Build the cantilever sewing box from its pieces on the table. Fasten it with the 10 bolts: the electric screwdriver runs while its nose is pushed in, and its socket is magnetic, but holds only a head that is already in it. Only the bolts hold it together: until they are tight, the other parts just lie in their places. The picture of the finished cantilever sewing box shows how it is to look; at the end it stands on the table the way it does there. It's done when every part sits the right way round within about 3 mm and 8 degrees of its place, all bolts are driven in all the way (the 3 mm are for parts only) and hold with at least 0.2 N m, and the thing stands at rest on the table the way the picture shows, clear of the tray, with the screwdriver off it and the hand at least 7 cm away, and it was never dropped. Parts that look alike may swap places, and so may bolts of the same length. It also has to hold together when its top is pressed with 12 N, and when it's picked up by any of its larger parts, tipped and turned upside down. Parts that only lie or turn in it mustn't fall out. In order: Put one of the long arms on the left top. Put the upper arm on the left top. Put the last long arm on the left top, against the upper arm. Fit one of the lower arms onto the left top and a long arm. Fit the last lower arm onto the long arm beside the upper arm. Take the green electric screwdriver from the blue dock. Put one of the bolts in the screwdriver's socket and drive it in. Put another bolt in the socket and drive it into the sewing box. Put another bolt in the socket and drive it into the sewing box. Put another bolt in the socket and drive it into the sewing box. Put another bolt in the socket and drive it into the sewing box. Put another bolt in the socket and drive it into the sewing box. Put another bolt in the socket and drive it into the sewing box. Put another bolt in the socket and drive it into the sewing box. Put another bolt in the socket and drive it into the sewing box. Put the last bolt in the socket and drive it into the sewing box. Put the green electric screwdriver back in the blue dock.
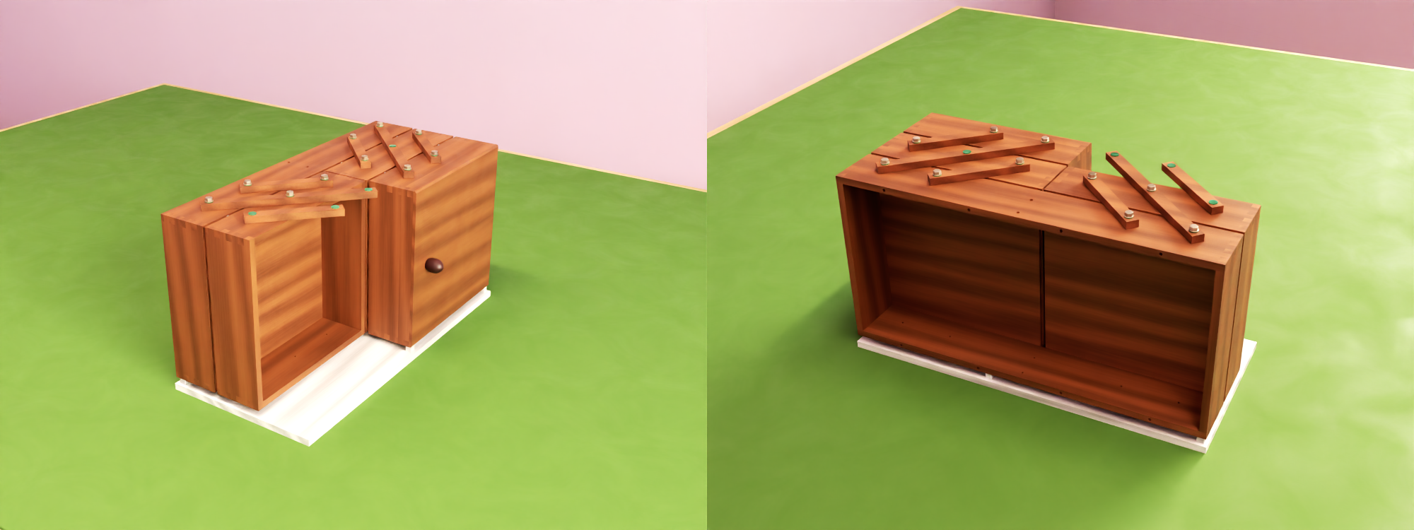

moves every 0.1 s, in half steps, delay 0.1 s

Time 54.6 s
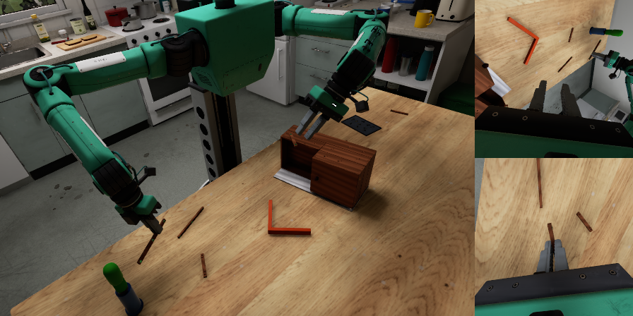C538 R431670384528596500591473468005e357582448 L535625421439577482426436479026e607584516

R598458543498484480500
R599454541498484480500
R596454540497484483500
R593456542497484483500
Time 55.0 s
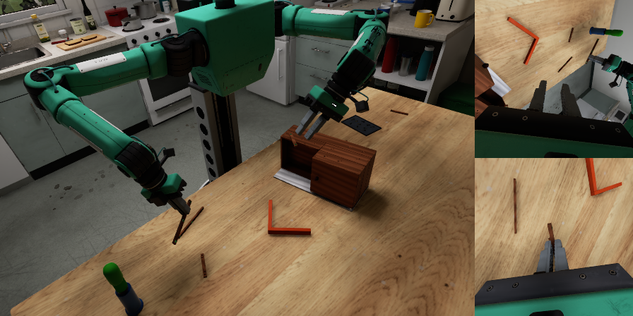C538 R452661392540591502590461480005e358583445 L535625421439577482426436479026e607584516

R592456545498484480500
R594452548498484480500
R596452547497484483500
R594454544497484483500
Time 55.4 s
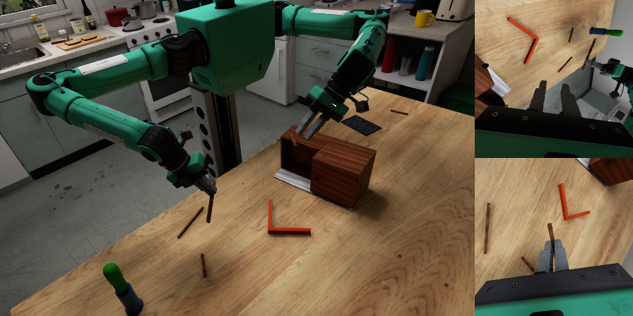C538 R473652401552585506586449491005e362585440 L535625421439577482426436479026e607584516

R591456543498484480500e535504460
R589456544498484480500
R588452546496484481500
R590450546497484483500e548506455
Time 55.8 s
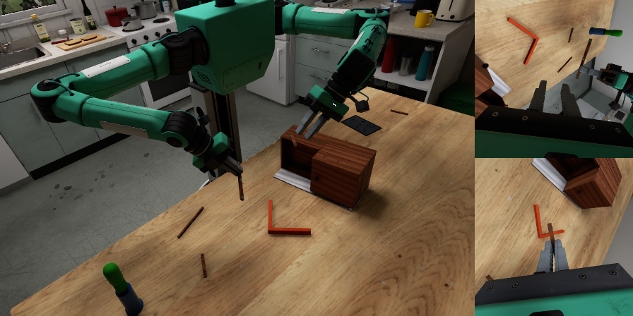C538 R492643410561578511579438502005e369586432 L535625421439577482426436479026e607583516

R595452545497484483500 Le495510496
R594458548496484481500e561502449
R591458547496486481500
R588454542497486483500
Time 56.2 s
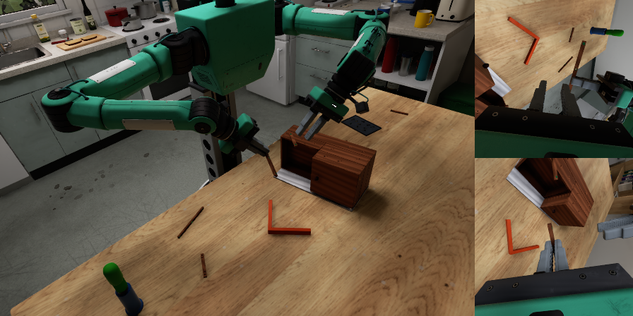C538 R512633419569570517569429512005e380589423 L535624420439577482426436479026e607584516

R577480539500488488500e566506458
R565494530500492491500
R543504519
R520508511
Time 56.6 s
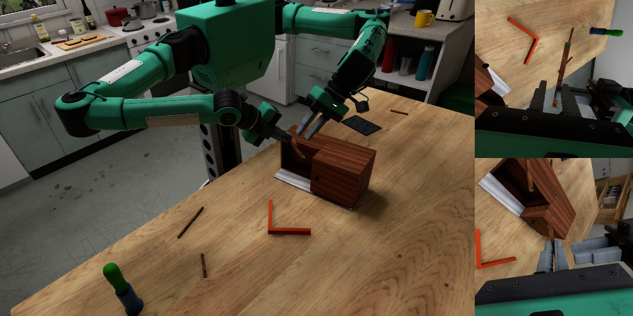C538 R528629426573565522562424518005e394588414 L535625421439577482426436479026e607584516

R506506506
R500500504499500498500
hold
R502498503
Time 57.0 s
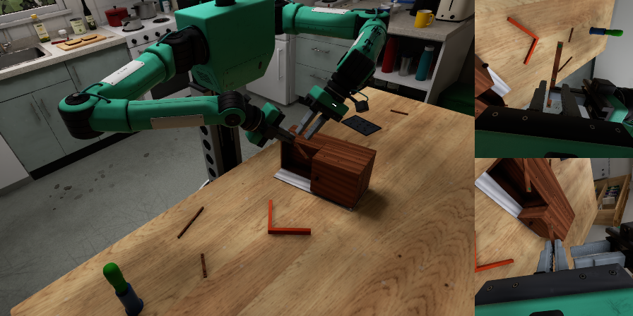C538 R529631427574564522561423518005e396589413 L535625421439577482426436479026e607584516

hold
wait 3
R499498503
L497502502
L493508499
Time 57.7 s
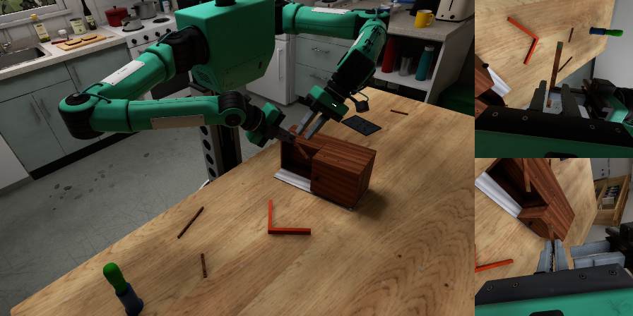C538 R530631427574564522561423518005e396589413 L535625421439577482426436479026e607584516

L486516496
L481522495
L482520496
L487514498499498498500
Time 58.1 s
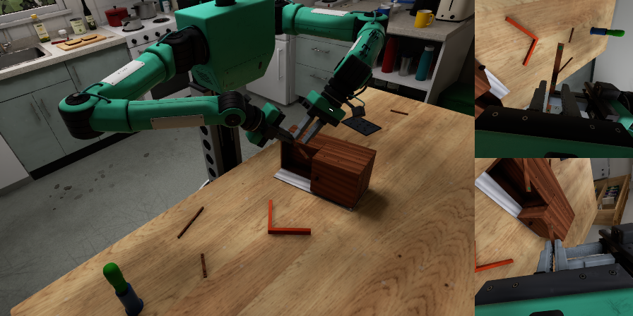C538 R530631427574564522561423518005e396589413 L533628419439577482426436478026e606586514

L493506499
L497500502500500500500
hold
L500498504500500500474
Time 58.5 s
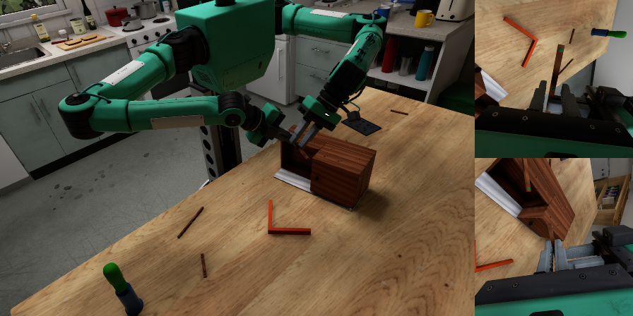C538 R530631427574564522561423518005e396589413 L531630419439577481426436478026e605586513

hold
hold
hold
hold
